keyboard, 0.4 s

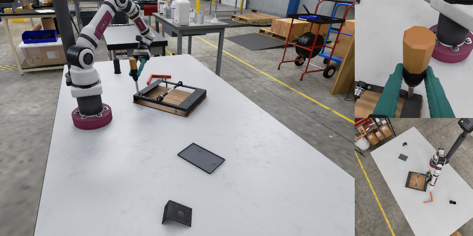R -201 415 1097, -21 54 -82, -95 10 31, 30. Camera 575, 1 52 86, 100 -1 0

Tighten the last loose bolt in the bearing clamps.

> f1 x29
